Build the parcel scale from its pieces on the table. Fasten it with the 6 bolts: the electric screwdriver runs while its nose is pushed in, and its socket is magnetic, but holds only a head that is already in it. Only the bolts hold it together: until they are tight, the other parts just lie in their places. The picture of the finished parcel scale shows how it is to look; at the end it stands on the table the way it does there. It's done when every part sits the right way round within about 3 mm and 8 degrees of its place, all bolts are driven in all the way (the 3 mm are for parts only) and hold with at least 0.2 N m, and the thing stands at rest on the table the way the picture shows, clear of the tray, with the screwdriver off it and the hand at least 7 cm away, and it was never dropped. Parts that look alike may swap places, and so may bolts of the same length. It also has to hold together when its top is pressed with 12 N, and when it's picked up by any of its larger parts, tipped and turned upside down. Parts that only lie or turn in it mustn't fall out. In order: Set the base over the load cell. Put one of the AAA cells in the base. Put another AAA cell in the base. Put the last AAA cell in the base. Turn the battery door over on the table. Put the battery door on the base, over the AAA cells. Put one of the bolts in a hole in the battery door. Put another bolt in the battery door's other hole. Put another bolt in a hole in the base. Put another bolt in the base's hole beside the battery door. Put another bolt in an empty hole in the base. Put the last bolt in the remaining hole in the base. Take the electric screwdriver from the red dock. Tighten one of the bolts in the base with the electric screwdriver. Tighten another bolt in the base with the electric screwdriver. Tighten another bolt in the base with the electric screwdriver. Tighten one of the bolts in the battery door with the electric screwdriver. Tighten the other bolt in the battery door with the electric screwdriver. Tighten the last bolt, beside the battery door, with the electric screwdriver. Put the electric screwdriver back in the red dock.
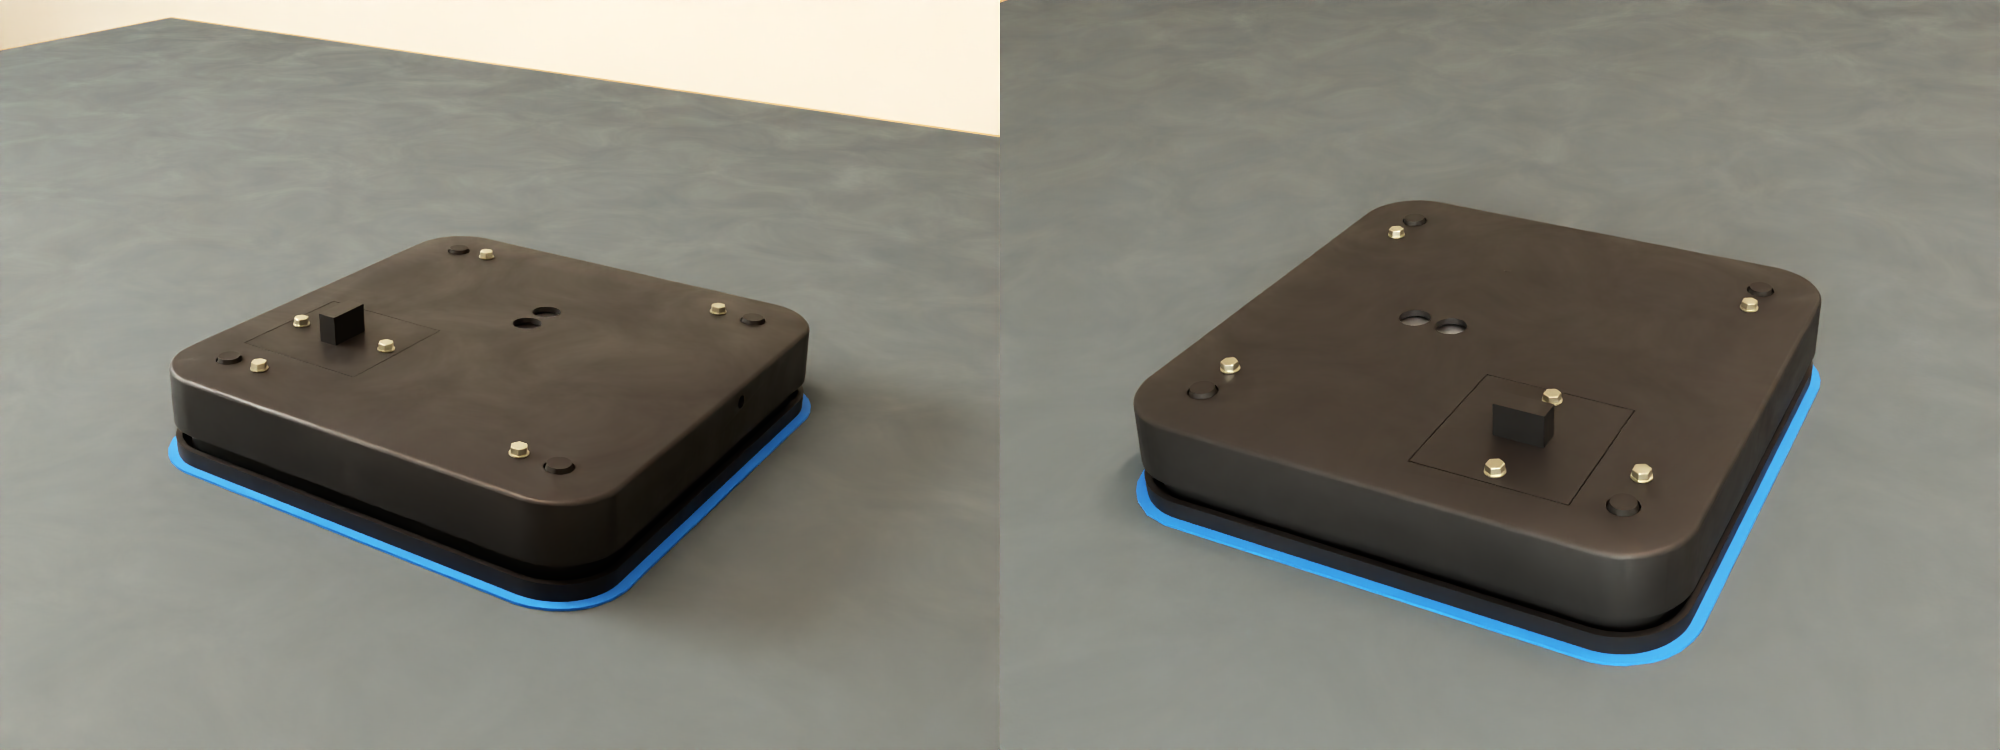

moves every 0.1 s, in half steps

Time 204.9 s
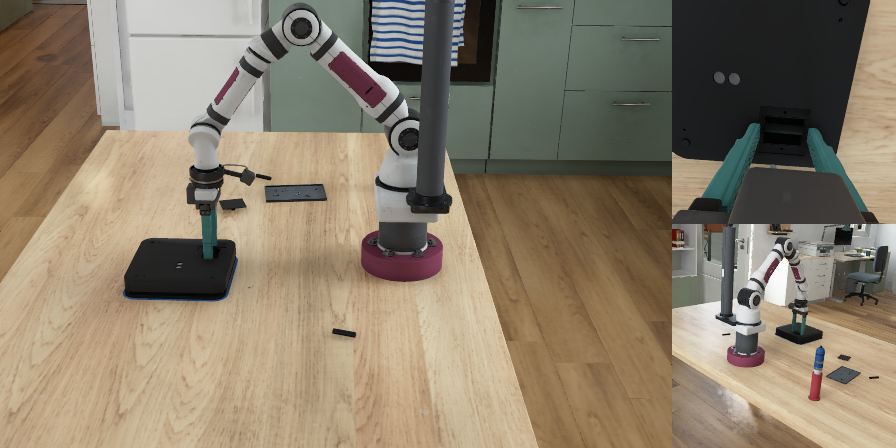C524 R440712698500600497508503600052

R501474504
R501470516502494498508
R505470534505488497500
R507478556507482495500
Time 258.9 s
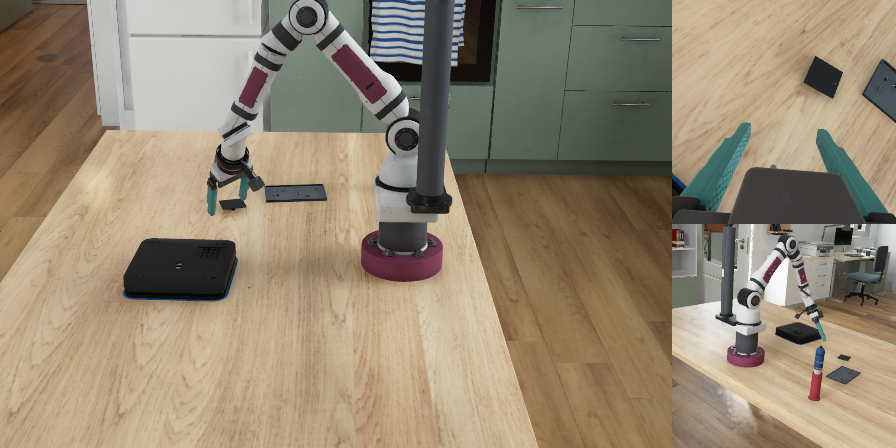C524 R444707748482584551583485553072

R511514596527540540500
R512512584521532537500
R508508563516524530500
R504506542512516521500
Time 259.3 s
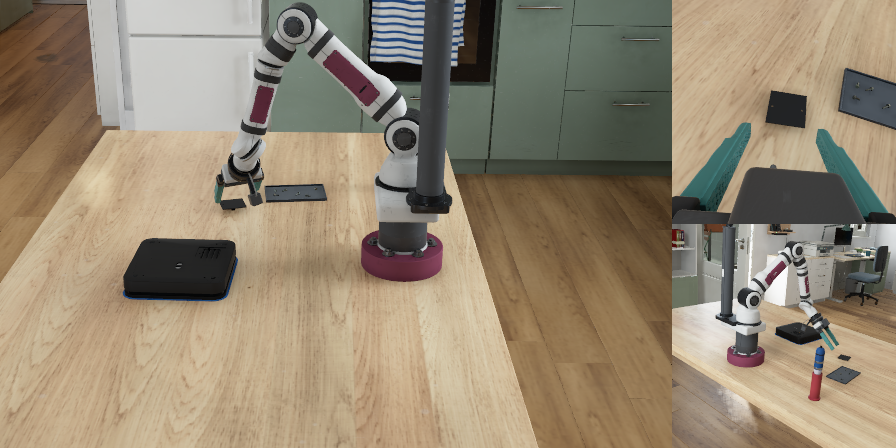C524 R447709765477571567595501531072

R502502523508508512500
hold
hold
R500500500500500500500
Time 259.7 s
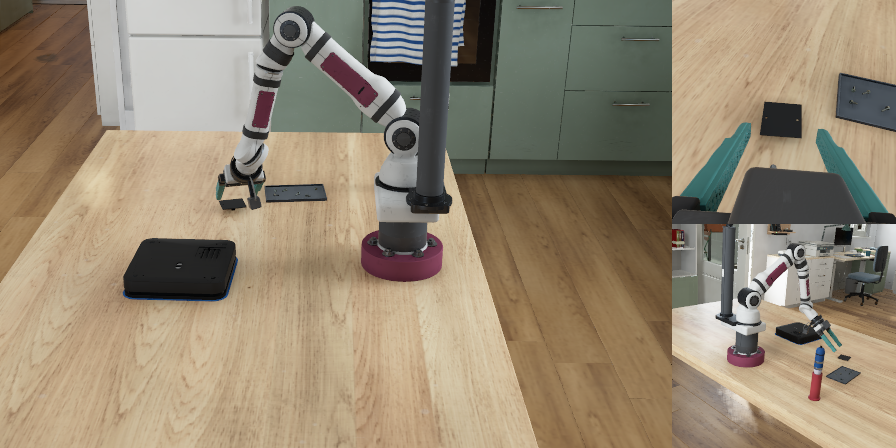C524 R447709767476567570596505528072

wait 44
R500502500
R500506502
R499510504
R497518505
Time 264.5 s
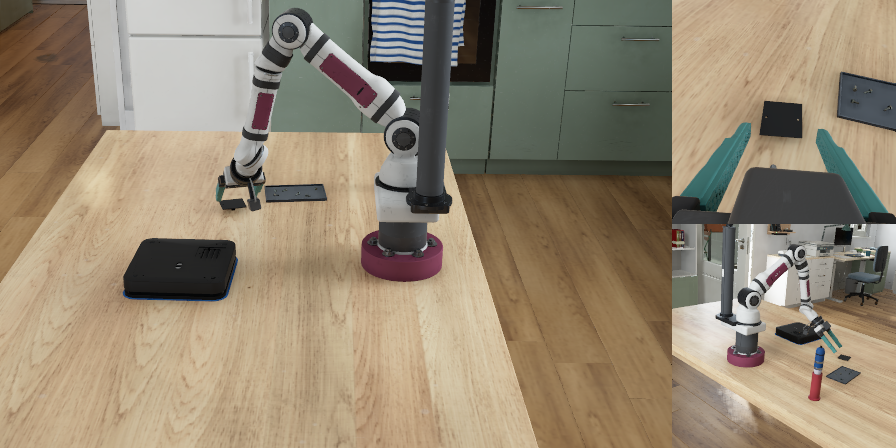C524 R447711768476567570596505528072

R496524507
R494530509
R494532509500498500500
R497528505
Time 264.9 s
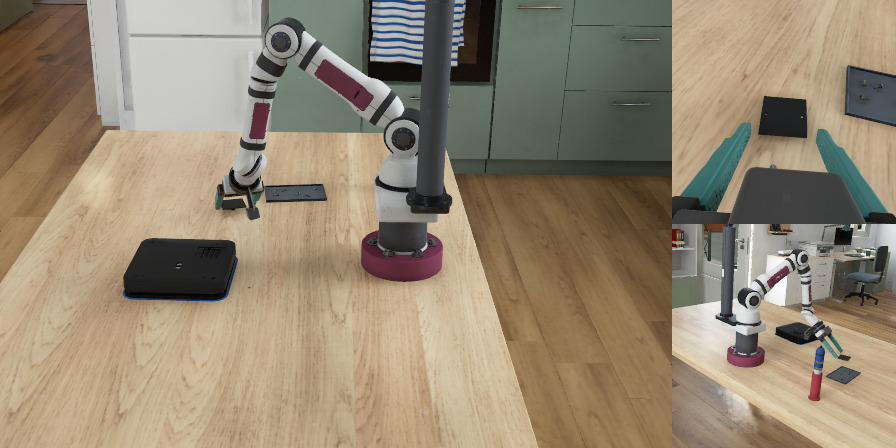C524 R446717770476567570596505528072

R497520504
R500512502
R500508502
hold
